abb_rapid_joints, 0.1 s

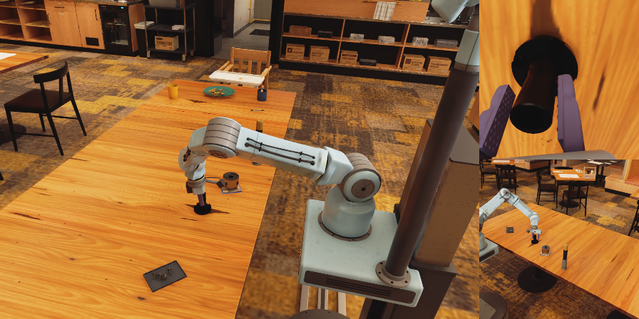R joints -17 70 -46 92 -111 -60 128, 576 -122 53, -16 -6 -99, -31 95 0, 44. Torso joints 582. Base. Camera 219 942 881, 17 -85 -49, -97 -22 4
MoveAbsJ [-16.6,70.5,-46.2,91.9,-110.9,-60.3,128.3], vmax, fine, tool0;
g_MoveTo 43.6;
Set_torso [582.4];
Set_base [0.0,0.0,0.0];

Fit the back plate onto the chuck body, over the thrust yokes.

g_MoveTo 3.6;
Set_base [0.0,-0.1,0.0];
